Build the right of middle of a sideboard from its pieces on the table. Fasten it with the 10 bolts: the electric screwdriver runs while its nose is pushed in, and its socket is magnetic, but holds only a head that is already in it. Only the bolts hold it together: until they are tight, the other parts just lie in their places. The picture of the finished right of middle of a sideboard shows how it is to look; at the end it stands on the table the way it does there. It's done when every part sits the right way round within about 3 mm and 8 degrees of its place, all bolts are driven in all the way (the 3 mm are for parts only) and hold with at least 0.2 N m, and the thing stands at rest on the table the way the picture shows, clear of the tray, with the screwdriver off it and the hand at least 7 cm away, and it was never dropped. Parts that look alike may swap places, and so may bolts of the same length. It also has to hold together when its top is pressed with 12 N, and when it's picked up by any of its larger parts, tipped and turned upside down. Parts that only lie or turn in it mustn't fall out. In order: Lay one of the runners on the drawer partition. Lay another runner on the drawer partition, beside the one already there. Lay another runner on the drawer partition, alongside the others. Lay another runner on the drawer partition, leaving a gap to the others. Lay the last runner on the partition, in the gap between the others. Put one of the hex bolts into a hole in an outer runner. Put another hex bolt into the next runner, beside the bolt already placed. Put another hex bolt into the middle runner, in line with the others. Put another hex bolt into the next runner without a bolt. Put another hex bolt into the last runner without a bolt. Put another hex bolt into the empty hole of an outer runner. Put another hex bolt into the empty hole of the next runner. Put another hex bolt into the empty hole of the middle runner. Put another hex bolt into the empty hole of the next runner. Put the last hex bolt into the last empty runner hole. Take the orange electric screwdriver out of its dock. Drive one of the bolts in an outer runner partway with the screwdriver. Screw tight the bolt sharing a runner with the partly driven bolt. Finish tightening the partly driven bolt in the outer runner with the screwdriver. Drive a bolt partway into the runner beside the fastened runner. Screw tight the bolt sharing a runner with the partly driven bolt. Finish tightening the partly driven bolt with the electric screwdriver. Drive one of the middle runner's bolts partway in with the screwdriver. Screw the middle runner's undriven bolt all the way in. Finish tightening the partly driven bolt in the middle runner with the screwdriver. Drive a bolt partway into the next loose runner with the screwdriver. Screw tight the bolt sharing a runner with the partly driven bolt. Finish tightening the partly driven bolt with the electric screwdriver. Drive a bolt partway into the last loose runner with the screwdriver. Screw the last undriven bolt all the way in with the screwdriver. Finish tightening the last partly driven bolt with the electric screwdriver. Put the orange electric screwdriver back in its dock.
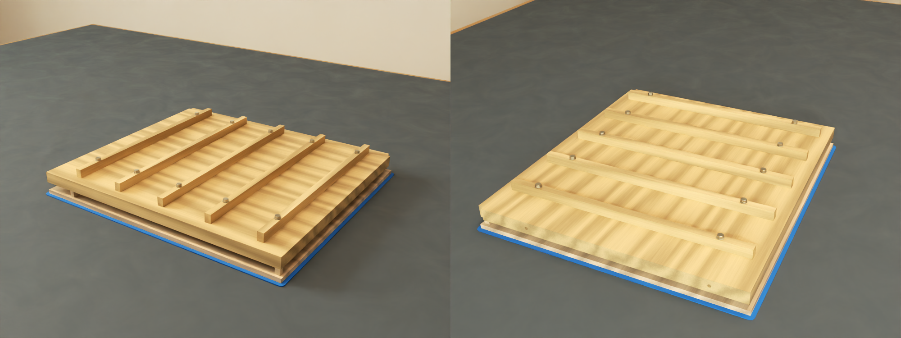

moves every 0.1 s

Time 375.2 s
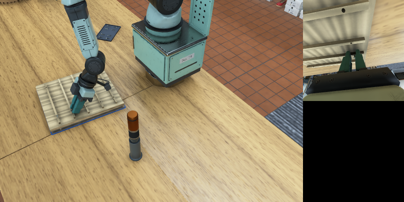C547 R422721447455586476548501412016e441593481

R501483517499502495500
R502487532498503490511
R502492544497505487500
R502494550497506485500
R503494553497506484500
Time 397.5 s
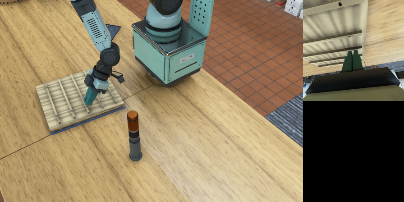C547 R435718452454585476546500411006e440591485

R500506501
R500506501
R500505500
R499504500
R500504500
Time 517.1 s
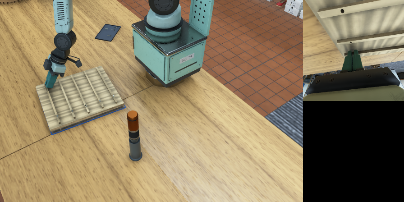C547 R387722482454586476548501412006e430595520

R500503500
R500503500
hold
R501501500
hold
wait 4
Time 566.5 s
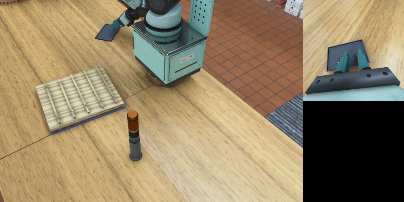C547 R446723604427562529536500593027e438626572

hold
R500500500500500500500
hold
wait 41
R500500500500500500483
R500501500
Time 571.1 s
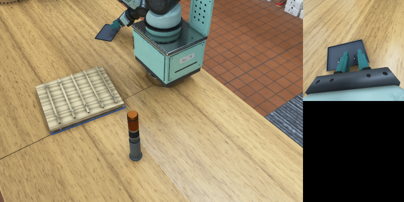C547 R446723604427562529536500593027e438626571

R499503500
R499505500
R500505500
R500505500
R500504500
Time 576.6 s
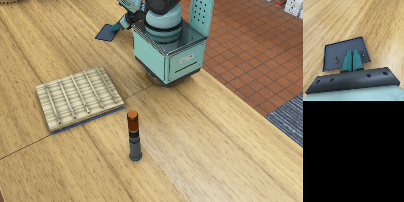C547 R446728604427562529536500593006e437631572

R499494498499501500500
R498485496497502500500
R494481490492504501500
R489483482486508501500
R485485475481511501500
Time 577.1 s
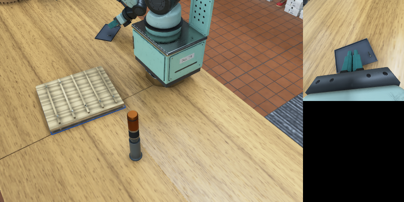C547 R442721598429565526545514588006e437621569

R482485471478513502500e503458486
R481486469478514501500
R480488469478514501500
R478489468478515500500
R475490467478515500500
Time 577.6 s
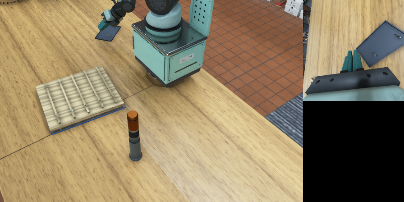C547 R431714582433572516565547560006e438600559

R473491466479515499500
R472491465479515499500
R475492464479516498500e511473485
R478494463479516498500
R479495459479517498500
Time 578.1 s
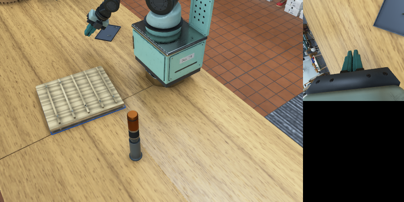C547 R417710562438578506578561516006e443585549

R482496458480516497500
R484497456479517497500
R487498455480517496500
R489499452480518496500
R491500450480518495500
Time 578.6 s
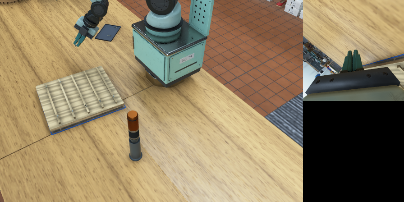C547 R410709538443582495579553468006e444579542

R494501450481518494500
R496501452482517494500
R500503453481517494500e496504496
R503506455482517494500
R507507457483518493500
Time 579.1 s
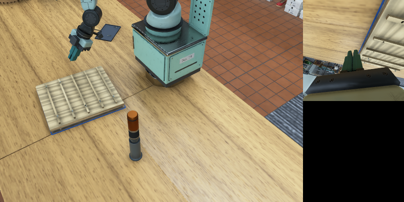C547 R409711512449585485566526429006e442580536

R510507459483517493500e491512499
R510507463485515493500
R508506470487513494500
R506507479491509496500
R504510488495505497500
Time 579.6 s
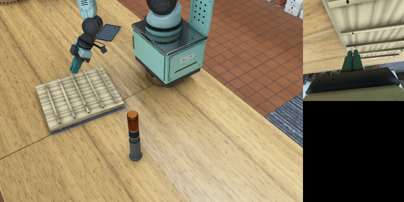C547 R413715496454585477548502412006e437586535

R502510494
R500506498499501500500
R500503500
hold
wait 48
R500501500
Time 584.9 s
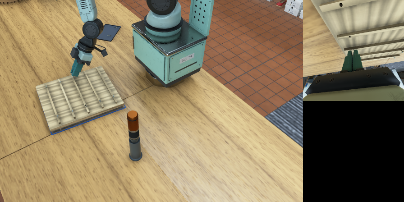C547 R414717495454585476546500411006e435590535

R499503500
R499505500e497506504
R500505500
R501505500
R500505500
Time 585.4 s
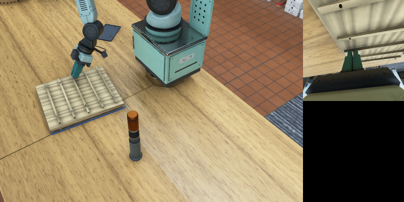C547 R413720495454585476546500411006e434593536

R500505500
R500505499
R501504499
R501503500
R500503500
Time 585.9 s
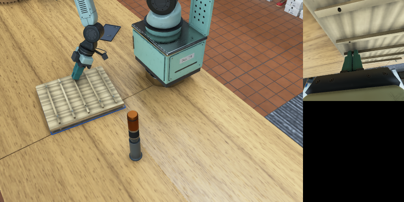C547 R414722495454585476546500411006e432595536

hold
R500502500
R500502501
hold
R500501500
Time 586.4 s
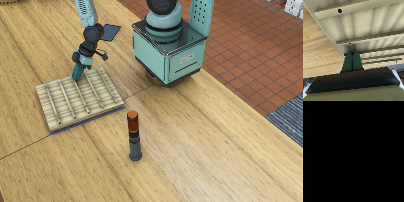C547 R414723495454585476546500411006e432596536

hold
hold
hold
hold
hold
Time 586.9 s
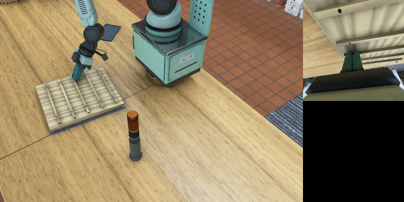C547 R414723495454585476546500411006e432596536

hold
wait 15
R500501500500500499514
R500501500500500499510
R500501500500500500500
hold
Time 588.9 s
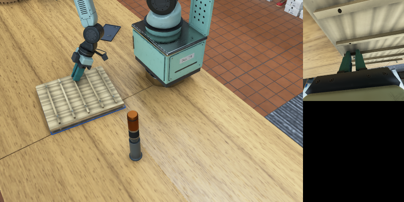C547 R414723495454585476546500411016e432596536

hold
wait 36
R500498501
R499490503500501500500
R497483509500502501500
R494482523501505501500
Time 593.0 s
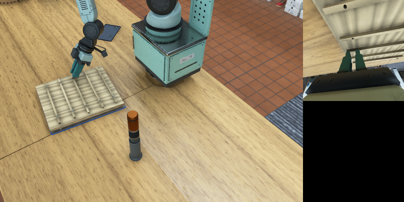C547 R413718498453585477544501410016e434592537

R491486536501508502511
R490488544501510503500e516489528
R491490548501511504500
R495492551501511504500
R499494553501510504500
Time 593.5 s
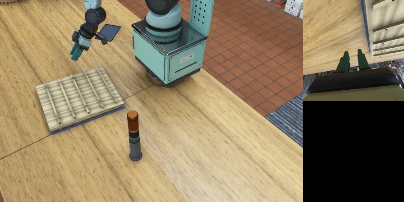C547 R409712523444582489526505404027e443586551

R502496553500509504500
R504497555500510504500e523502539
R506499552500510505500
R509500550500509505500
R515501550500509505500
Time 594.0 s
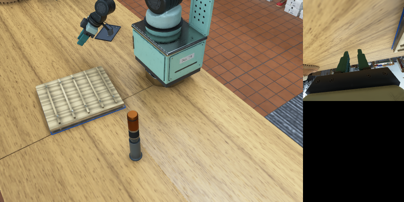C547 R413711551437577499509506401027e455587571

R520502550500510505500
R524504548499510505500
R526506545499510506500e534515537
R527507543499509506500
R527508540499509506500
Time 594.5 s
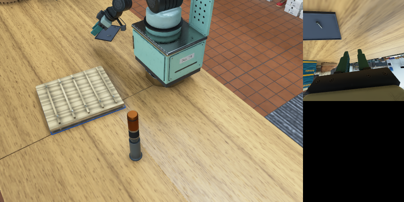C547 R426714576430570510490504401027e473593589

R528511535499509507500
R530514530499509508500
R527513524499508507500e534526524
R523512519499507505500
R514511512499504503500
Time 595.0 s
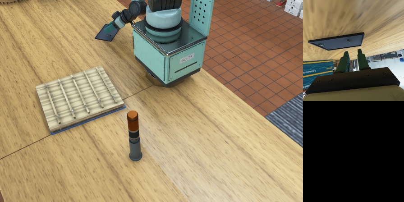C547 R440721589424562519476500403027e490606602

R507510506499502502500
R503507503
R501504501
hold
hold
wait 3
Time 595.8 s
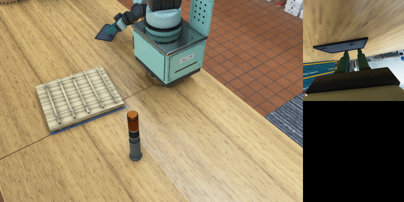C547 R441724591424561520475500403027e492610604

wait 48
R500500500500500500483
R500501500
R499503500
R499505500
R500505499
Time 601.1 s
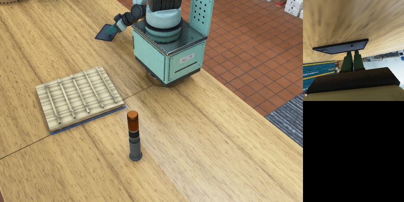C547 R441725591424561520475500403010e492611605

R500505499
R500504500
R500504500
R500505500
R500505500
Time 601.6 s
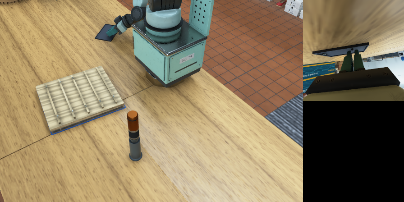C547 R441728590424561520475499403010e492614605

R500504500
R500503500
hold
hold
R500500500500500500490
hold
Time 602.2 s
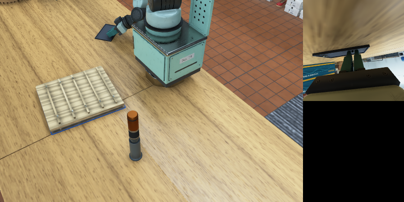C547 R441729590424561520475500403010e491615606

hold
hold
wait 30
R499495499
R497485497500499498500
R491478490499496495500
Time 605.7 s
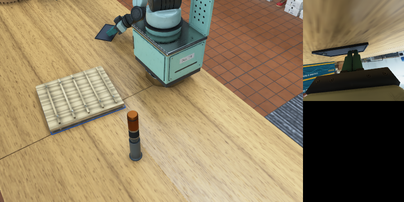C547 R441726590424562519475500403006e491612605

R483477478497492491500
R479480468497489487500e471456471
R479481459497488485500
R482484452497488482500
R486488448498488480500
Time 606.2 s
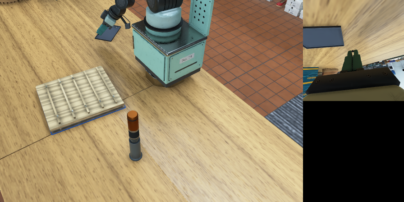C547 R431715572439580502494498400006e474588587

R490491448499489480500
R493492447500489479500
R494494444501488478500
R495496446502488477500
R498498449503489476500
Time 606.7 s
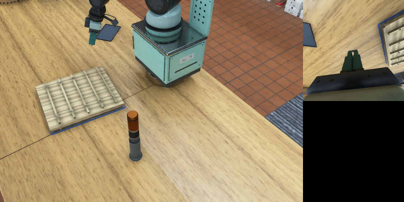C547 R427711543476597494514497401006e454574552

R499498449505489476500
R500499451506489476500
R500501451506488476500
R500503452507488476500
R497505455510488477500
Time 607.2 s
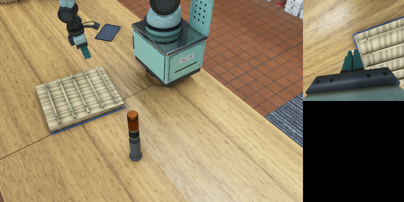C547 R426711516521598503533496406006e443577513

R494506460510489480500
R493506466509491483500
R494507475507493487500
R497511485504496492500
R499511493502498496500
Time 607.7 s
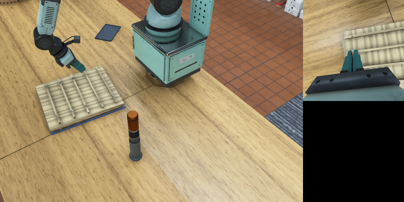C547 R423715500545586522547498411006e435593494

R500508497
R500505499
hold
hold
hold
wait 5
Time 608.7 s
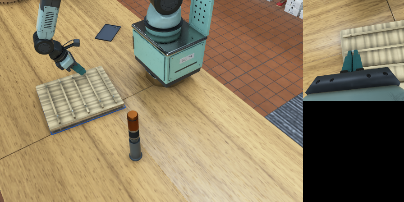C547 R423717499546586523547498412006e434595493

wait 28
R500501500
R500503500
R500505501
R500505501
R500505500
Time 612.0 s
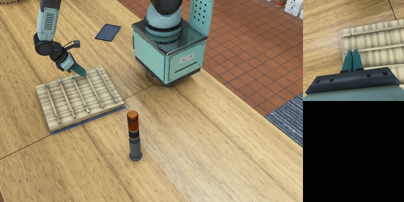C547 R423719500546586523547498412006e434597493

R500505500
R500505500
R501505500
R501504500
R500503500
